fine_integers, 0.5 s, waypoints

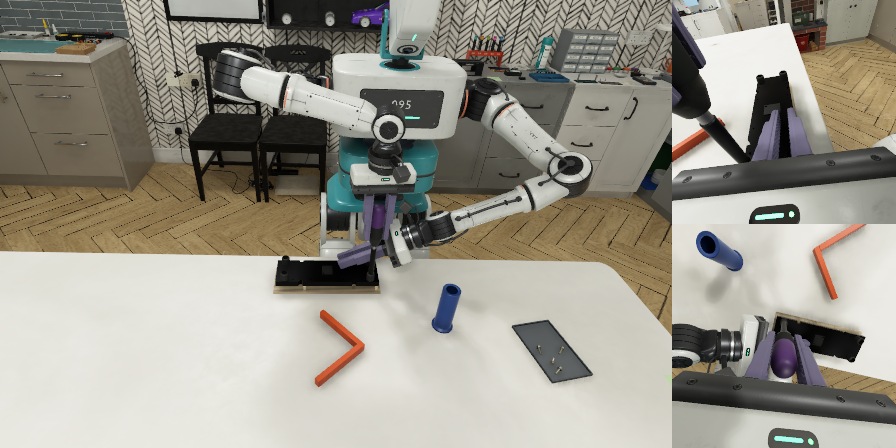R 379 -68 178, 1 0 -100, 9 -100 0, 31. L 327 -134 52, 1 -91 -42, -100 0 -1, 14. Base. Camera 1098 -203 718, -81 5 -58, 3 100 4
37910,-6799,17841,31357,1378,122,3095,32731,-13393,5185,15224,-15295,9836,1384,0,0,0

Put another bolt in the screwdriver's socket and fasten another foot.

37903,-6828,17370,31377,1385,118,2084,32750,-13398,5090,15240,-15312,9817,1384,1,2,3
